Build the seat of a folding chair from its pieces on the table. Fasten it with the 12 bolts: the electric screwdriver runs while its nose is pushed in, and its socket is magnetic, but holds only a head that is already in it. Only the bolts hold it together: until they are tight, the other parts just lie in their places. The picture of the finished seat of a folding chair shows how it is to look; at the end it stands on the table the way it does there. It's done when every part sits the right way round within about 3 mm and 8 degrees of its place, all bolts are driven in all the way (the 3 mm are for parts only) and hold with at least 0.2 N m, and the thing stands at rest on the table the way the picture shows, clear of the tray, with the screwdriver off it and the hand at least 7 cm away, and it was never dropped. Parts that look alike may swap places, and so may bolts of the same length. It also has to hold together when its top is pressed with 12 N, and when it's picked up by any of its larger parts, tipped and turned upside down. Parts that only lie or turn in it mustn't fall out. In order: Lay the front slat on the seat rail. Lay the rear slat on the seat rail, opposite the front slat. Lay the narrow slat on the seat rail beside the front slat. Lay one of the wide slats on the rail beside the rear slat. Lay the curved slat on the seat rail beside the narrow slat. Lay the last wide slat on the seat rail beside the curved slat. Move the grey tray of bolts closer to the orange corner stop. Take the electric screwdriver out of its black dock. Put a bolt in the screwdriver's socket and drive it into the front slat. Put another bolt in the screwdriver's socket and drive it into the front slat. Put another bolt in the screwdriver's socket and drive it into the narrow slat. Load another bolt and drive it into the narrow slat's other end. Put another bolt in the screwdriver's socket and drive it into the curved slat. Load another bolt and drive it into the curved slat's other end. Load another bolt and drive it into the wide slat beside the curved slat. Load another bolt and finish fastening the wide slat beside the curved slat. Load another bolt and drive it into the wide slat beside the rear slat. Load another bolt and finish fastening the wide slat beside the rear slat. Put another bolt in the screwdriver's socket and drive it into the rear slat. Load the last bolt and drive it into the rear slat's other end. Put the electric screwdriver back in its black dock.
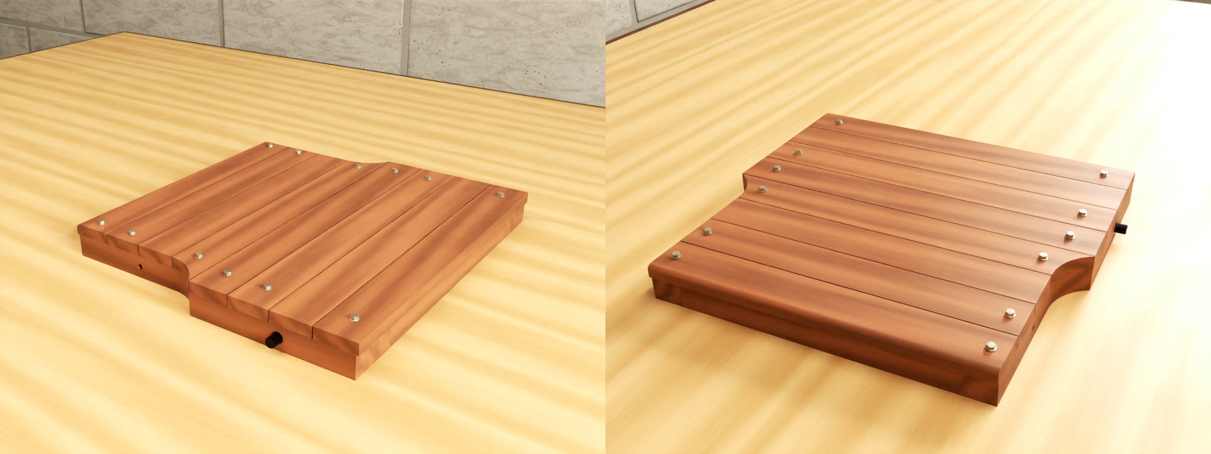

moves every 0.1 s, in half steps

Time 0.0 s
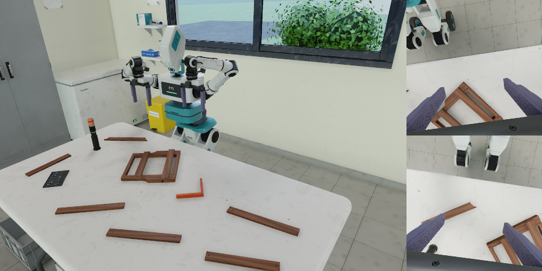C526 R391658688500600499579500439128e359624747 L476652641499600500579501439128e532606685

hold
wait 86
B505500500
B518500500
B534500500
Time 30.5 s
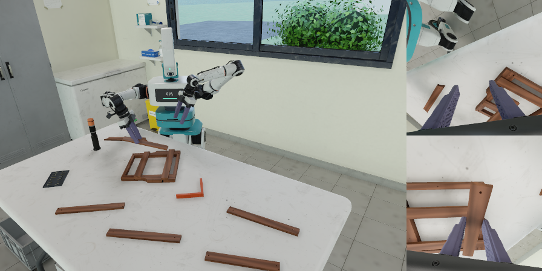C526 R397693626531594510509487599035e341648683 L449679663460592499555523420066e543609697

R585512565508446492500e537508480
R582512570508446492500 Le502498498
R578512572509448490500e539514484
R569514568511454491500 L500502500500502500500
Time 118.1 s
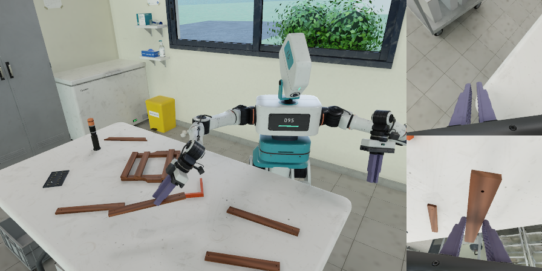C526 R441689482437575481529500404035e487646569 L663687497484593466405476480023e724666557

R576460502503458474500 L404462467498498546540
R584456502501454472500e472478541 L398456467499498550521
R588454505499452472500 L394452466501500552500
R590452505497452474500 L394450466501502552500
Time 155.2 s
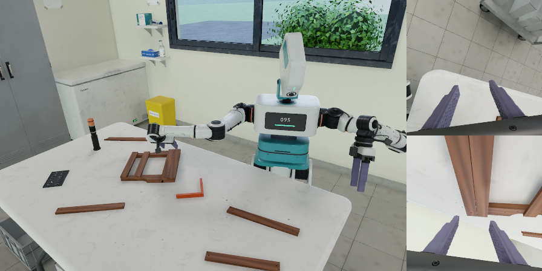C526 R440697616517570569402502522066e505651561 L643690489487594469485468407066e712665540

R498500536500506500500 L470500490498506500500 B500500443
R500500534500506500500 L472500493498504500500 B500500438
R500500532500506500500 L472498497500504500500 B500500433
R503500528500506500500 L476500497500506500500 B500500429
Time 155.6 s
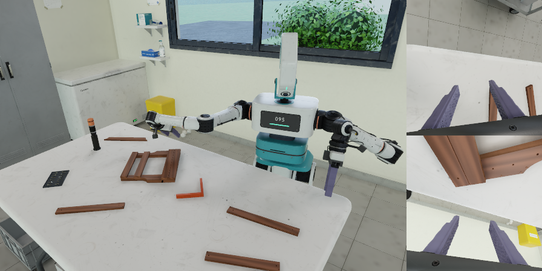C526 R443697655533570563410502544066e493651583 L609690484481594473463468413066e688665519

R505500524 L478500499 B500500425
R505500522500504500500 L482500501498504500500 B500500422
R505500518 L484500501 B500500419
R505500514502502500500 L488500503500502500500 B500500418
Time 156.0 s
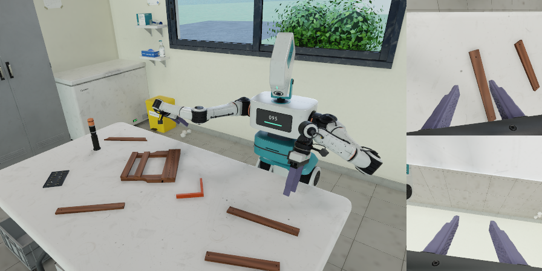C526 R457697697549570552425502567066e484651613 L571690487474594479442467426066e657665501

R505500510 L492500504500502500500 B500500417
L496500502 B500500417
L498498500 B500500418
R498500498 L500498498 B500500420
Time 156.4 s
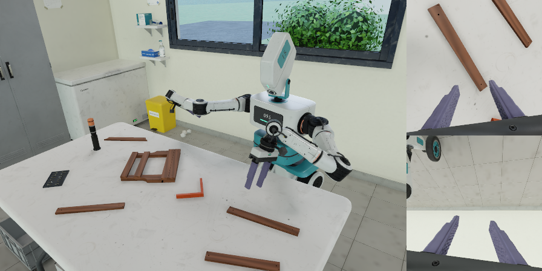C526 R480697732560570539445502583066e485652644 L537690501470594486424467443066e623665492

R496500496 L504500496 B500500423
R492500494 L508500496500498502500 B500500426
R490500491500498500500 L510500495 B500500429
R489500489500496500500 L510500493500498500500 B500500433
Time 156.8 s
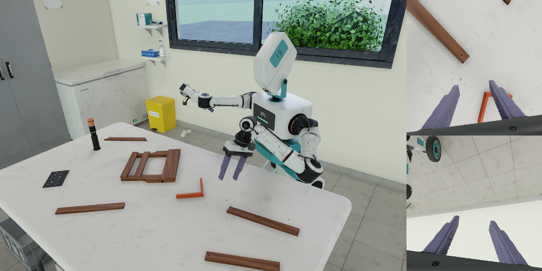C526 R505697756567570525464502593066e492652670 L513690517467594493414467461066e594665491

R485500487500496500500 L513500489500496500500 B500500438
R481500485500496500500 L517500485500496500500 B500500444
R477500483500494500500 L519500483500496500500 B500500451
R473500483500494500500 L519500481500494500500 B500500457
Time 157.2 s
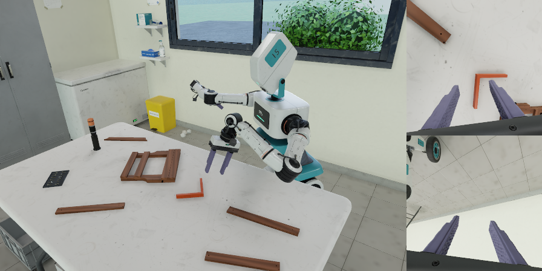C526 R523697768570570516476502597066e502652686 L500690530466594497410467472066e575665493

R471500482500494500500 L519500479500494500500 B500500464
R471500482500494500500 L519500479500494500500 B500500472
R469498480500494500500 L521500475500494500500 B500500480
R465498480500494500500 L523502473500494500500 B500500487
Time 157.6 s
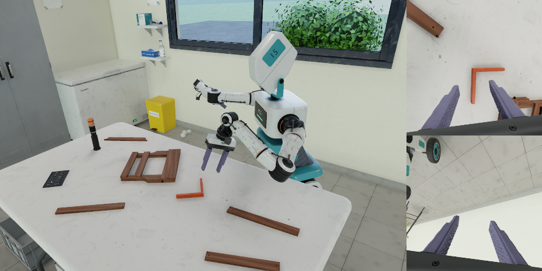C526 R528697770570570514479502598066e507652691 L497690534466594498409467475066e568665493

R465500480500494500500 L523500475502492500500
R469500482500494500500 L521500477502492500500
R473500487500494500500 L515500481
R484500491 L509500488500498498500
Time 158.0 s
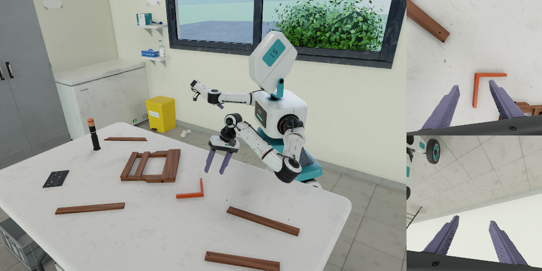C526 R522697767570570517475502597066e507652689 L500690529466594497410467471066e574664491

L504500496
R498500500 L502500498
R498500500
hold
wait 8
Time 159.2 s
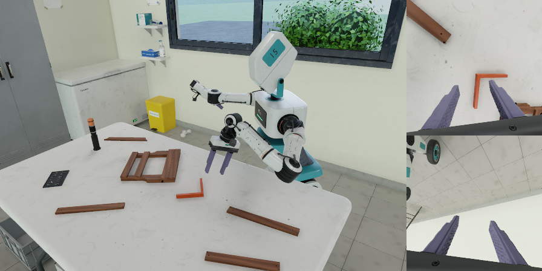C526 R521697767570570516475502597066e507652689 L501690529467594497410467471066e574664491

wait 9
R504498502502502498500 L500500494
R516494507504504496500 L503500484502496500500
R533488514506510492500 L504500468504492500500
R553478519513516487500 L505500448504488498500
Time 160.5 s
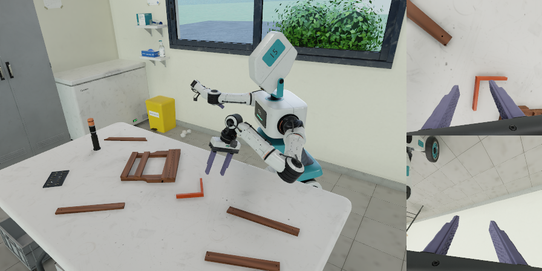C526 R525696769572567516479500598066e507653690 L501690525467594498411468468066e577664490

R571470526519520481500 L508500430506486498500
R586466535523524475500 L508500416508482498500
R596460539525526473500 L509500404510478499500
R598458539528524471500 L509500398510476501500
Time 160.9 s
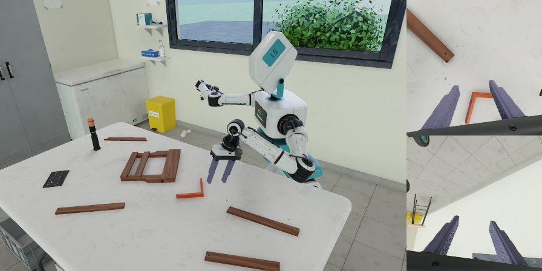C526 R543689776585552512495485599066e508659696 L503690508468595499416472454066e587662487

R594454533530522470500 L512502392510476499500
R591450529530522470500 L510500392510476499500
R589442521530524470500 L510502392508476498500
R587428513532524468500 L516502393508476498500
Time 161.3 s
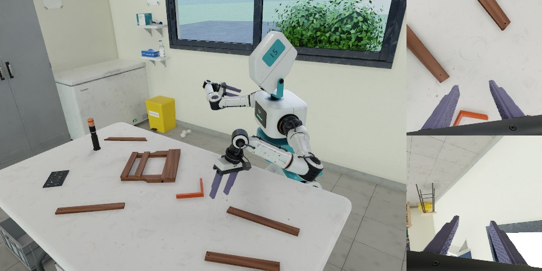C526 R563677782595529504507464593066e511668705 L505690484469595502425477438066e593660486

R582420504532522466500 L523504397508474498500
R576418498532522466500 L529506401508472498500
R572416494532520466500 L539510406508472496500
R569412490532520464500 L549516412510472497500
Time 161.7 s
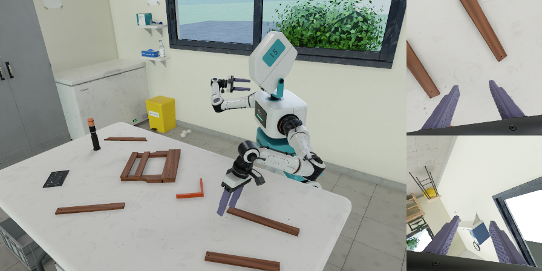C526 R580659782600505492509440579066e516675714 L511692463471596503439484423066e594659486

R563408485532518462500 L557520415510470497500
R553406477530518460500 L561520415510468497500
R542402466530518460500 L564522417510468495500
R526398459532518460500 L566522421510470495500
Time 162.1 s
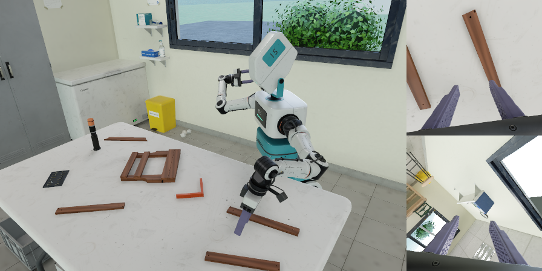C526 R592639776595480476499422562066e524682724 L524696444472596506458493410066e597658486

R516396453532518460500 L562520427508472496500
R511398450530518458500 L549516438506476496500
R507400448530518458500 L537514452504482496500
R497404446528516455500 L522510467502488496500
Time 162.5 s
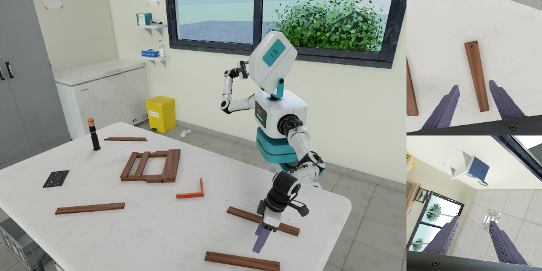C526 R595616766581461456480412543066e533685733 L536700431473596507475500403066e593658486

R485412441528516455500 L513504481500492498500
R469420436528516455500 L504502492
R460424432528518455500 L502500496
R452426429528518455500
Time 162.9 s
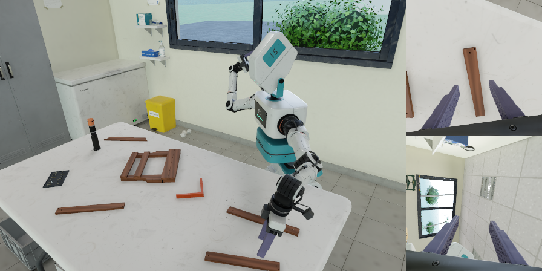C526 R589598752559449437455415527066e542686741 L538701428474596506478501402066e591658486

R446430429526516455500
R442436427524516455500
R436446425524518453500e550488533
R428458426524518455500
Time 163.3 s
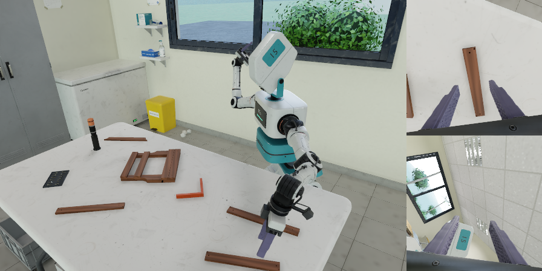C526 R576584735532448421431430519066e552683749 L538701428474596506478500402066e591658486

R422470426524518455500
R414482427524520455500
R410490429524520457500
R407494431522520457500
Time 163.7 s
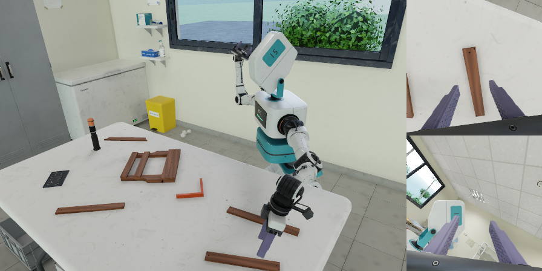C526 R558580720505458410414452518066e560678754 L538701428474596506478500402066e591658486

R407502431522520457500
R407514435522520459500
R407528441522520459500
R409538447522522461500
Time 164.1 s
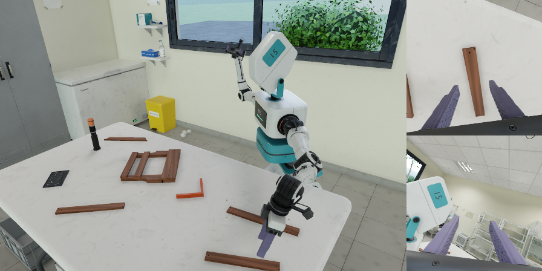C526 R537583705480476405406477525066e566671757 L537701428474596506478500402066e591658486

R409542449522522461500
R408546451522522461500
R410552451524522463500
R416560458524524465500
